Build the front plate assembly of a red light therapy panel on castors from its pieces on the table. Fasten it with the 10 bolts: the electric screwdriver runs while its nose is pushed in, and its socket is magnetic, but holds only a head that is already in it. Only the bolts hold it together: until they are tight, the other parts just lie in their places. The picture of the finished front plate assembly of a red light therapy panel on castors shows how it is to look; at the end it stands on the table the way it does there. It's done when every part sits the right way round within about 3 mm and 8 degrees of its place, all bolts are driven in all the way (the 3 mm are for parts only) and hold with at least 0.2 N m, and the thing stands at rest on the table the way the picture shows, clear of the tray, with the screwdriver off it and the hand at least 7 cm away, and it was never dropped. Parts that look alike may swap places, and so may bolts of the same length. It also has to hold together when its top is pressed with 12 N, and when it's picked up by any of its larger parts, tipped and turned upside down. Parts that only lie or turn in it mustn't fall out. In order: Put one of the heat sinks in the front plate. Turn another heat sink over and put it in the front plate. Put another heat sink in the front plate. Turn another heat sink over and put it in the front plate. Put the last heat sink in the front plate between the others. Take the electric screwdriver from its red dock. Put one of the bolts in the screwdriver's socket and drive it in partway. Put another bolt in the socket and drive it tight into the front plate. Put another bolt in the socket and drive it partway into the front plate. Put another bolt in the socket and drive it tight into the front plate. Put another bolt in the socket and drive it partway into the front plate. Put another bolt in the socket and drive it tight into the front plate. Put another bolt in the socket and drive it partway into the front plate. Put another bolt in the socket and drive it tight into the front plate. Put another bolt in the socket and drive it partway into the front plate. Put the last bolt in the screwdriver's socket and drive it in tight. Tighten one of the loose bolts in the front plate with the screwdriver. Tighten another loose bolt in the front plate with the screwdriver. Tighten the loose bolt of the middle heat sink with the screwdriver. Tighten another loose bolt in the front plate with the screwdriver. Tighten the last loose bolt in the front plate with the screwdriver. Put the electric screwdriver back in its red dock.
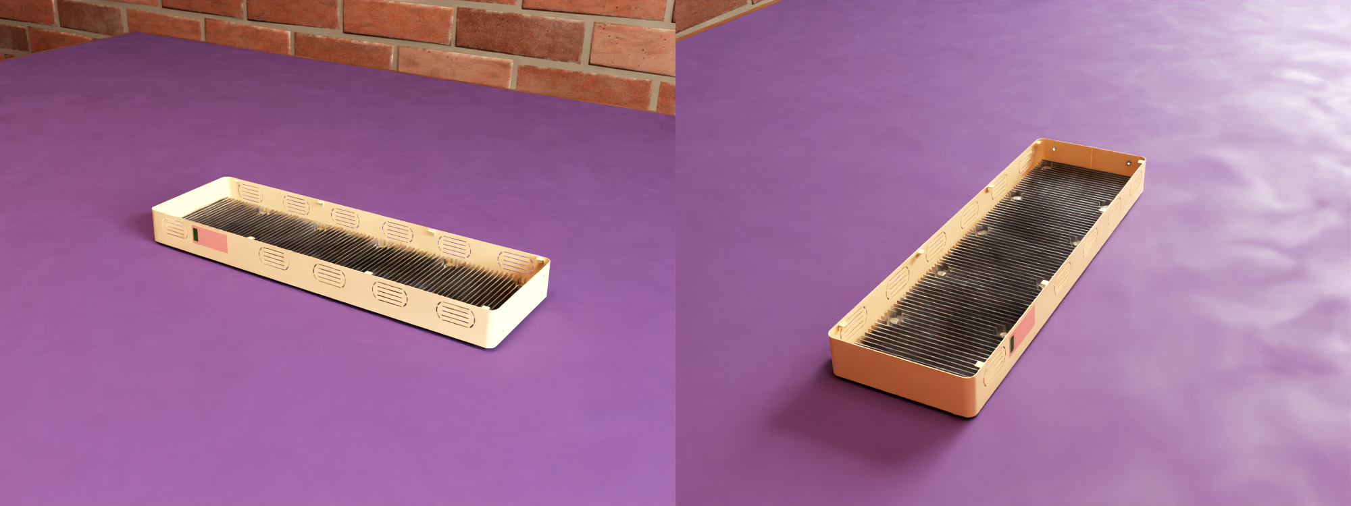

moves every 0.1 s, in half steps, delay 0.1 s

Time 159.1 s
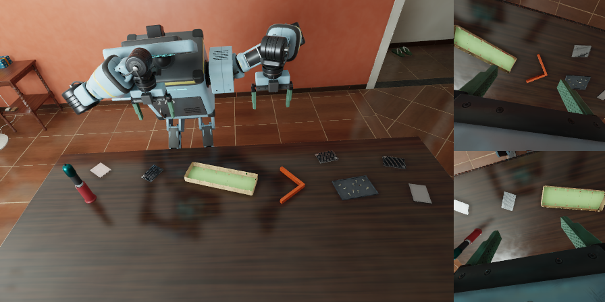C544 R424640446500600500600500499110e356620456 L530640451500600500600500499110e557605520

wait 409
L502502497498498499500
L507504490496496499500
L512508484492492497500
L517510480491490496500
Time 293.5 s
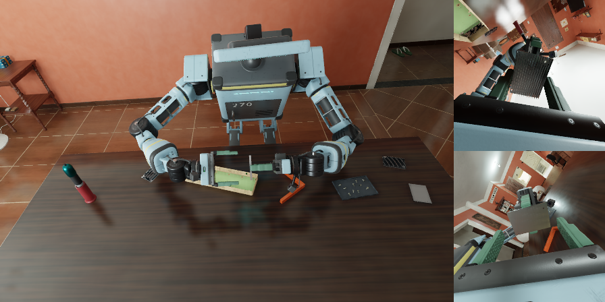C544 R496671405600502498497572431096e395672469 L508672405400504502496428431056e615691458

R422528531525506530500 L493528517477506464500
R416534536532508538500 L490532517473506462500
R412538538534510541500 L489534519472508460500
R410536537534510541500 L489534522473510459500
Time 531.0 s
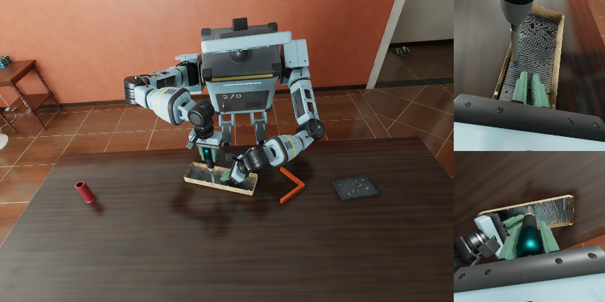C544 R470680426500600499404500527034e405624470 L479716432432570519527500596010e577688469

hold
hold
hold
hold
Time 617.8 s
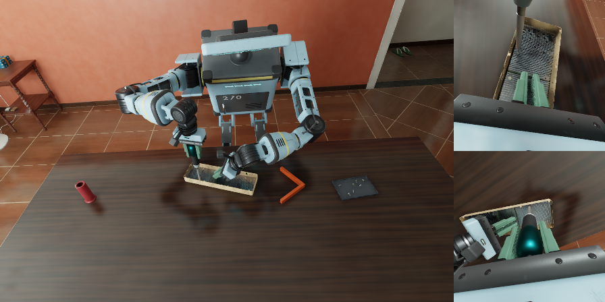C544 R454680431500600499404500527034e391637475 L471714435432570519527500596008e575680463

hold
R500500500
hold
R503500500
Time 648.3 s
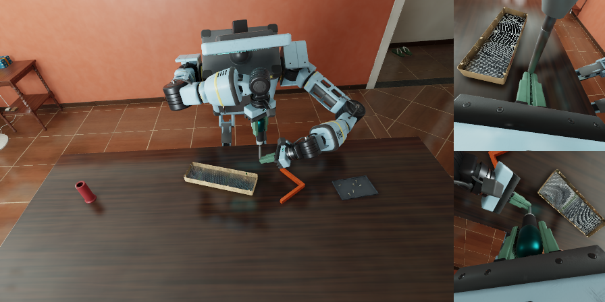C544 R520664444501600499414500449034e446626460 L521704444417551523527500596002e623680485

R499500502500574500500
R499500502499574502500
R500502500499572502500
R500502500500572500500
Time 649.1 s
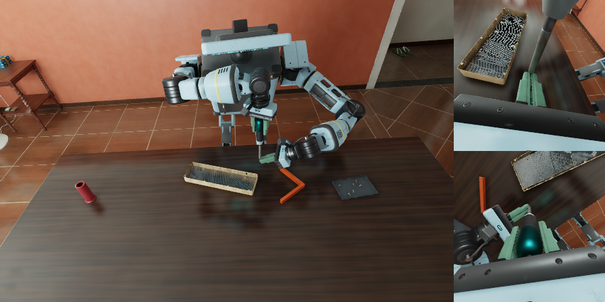C544 R520664444500600500414500551034e445620461 L521704444417551523527500596002e623679485

R500498500500496500500
hold
hold
hold
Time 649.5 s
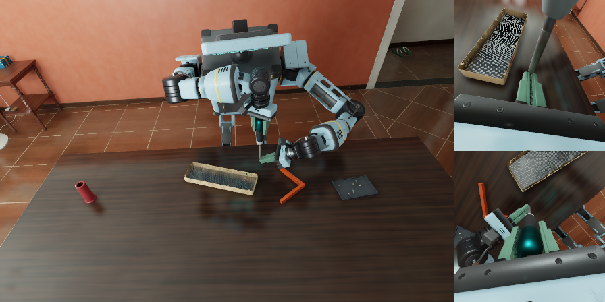C544 R520664444500600500418500557034e445620461 L521704444417550523527500596002e623679485

hold
hold
R500500500
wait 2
L500498500
hold
R500496500
R500494500499496502500
R500490500499488502500
R500486500500480500500
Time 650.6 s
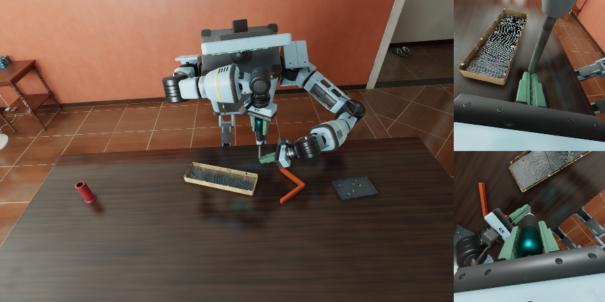C544 R520664444500600499416500554034e446620461 L521704444417550523527500596002e623679485

R500484500500472500500
R503486500500466500500
R503490500500468500500
R500492500500476500500
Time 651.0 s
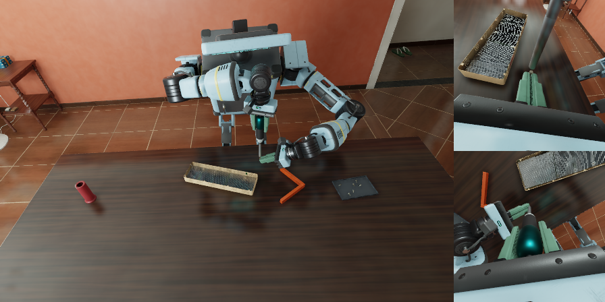C544 R520661444500600499406500534034e446620462 L521704444417550523527500596002e623679485

R499494502500488500500
hold
hold
hold
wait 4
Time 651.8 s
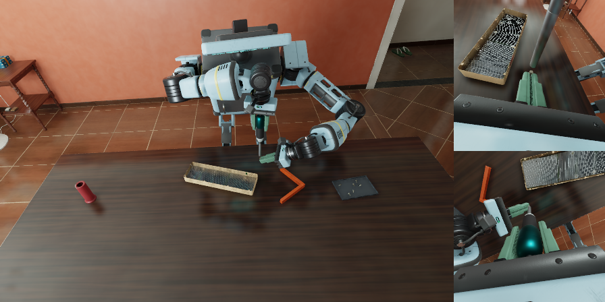C544 R520660444500600499404500527034e446620462 L521704444417550523527500596002e623679485

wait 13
R500500500500502500500
R503506500500528500500
R503512500500558500500
R502512501500560500500
R499510502500544500500
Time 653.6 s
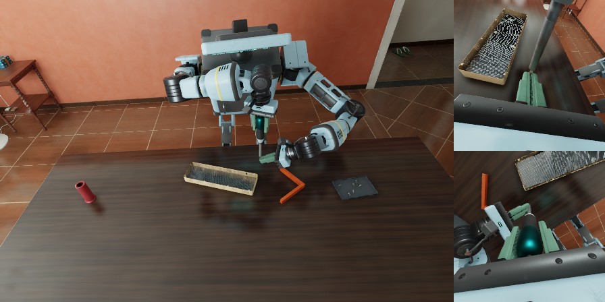C544 R521662444500600499412500547034e447620462 L521704444417550523527500596002e623679485

R500504500500524500500
R500502500500506500500
R500502500500486500500
R500502500500470500500
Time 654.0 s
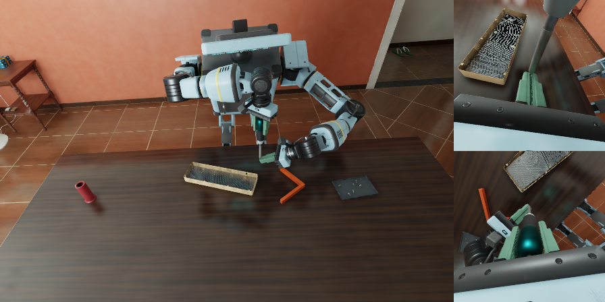C544 R521663444499600500424500565034e446619462 L521704444417550523527500596002e623679485

R500500500500450500500
R500500500500434500500
R500498500500430500500
R500498500500430500500
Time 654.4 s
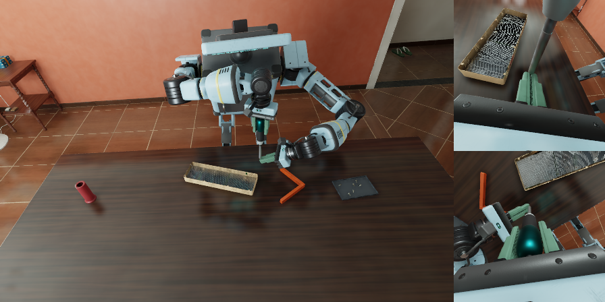C544 R521664444500600499406500533034e446622461 L521704444417550523527500596002e623679485

R500500500500428500500
R500500500500426500500
R500498500500426500500
R500498500498430499500
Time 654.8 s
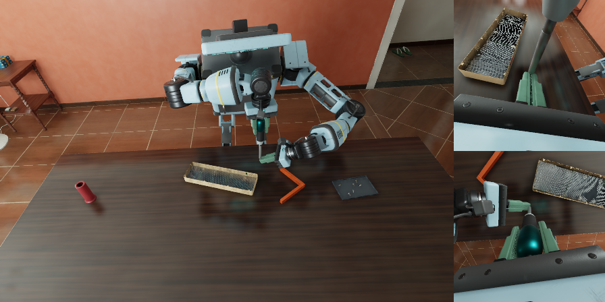C544 R521664444500600499402500479034e446624460 L521704444417550523527500596000e623679485

R500498500500446500500
R500498500500468500500
R500498500500510500500e498492503
R500498500500550500500
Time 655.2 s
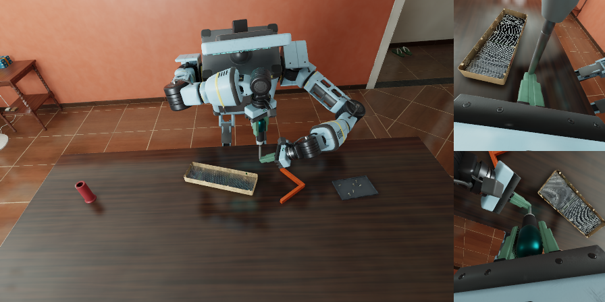C544 R521664444501600499419500442034e446626460 L521704444417550523527500596000e623679485

R499496502500570500500
R500496500500574500500
R500498500500572500500
R500500500501572498500
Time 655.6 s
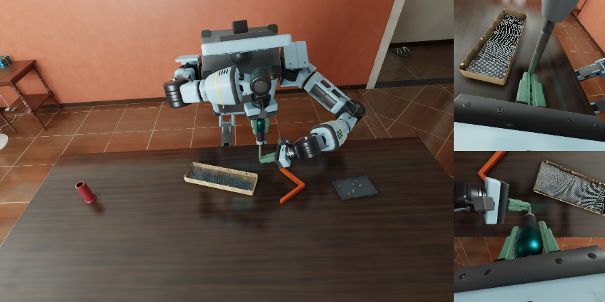C544 R521664444500600499401500485033e446623460 L521704444417550523527500596000e623680485

R499498502501574498500
R500498503500572500500
R500498503501562498500
R502498501501552498500
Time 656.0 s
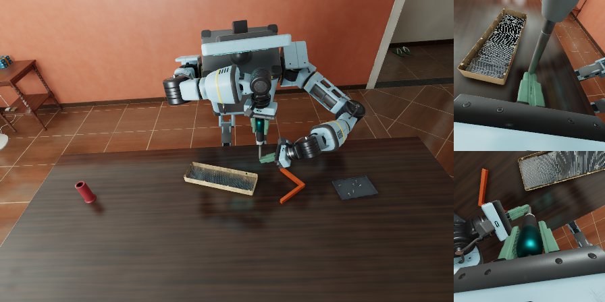C544 R520664444499600499408500539034e446621461 L521704444417550523527500596000e623680485

hold
R500496500501500498500
R500496500
hold
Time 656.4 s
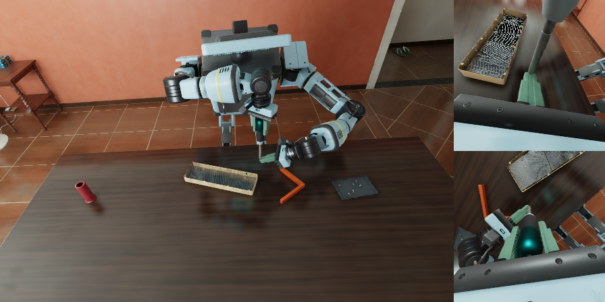C544 R520664444500600499418500558034e446620462 L521704444417550523527500596000e623680485

hold
hold
hold
hold
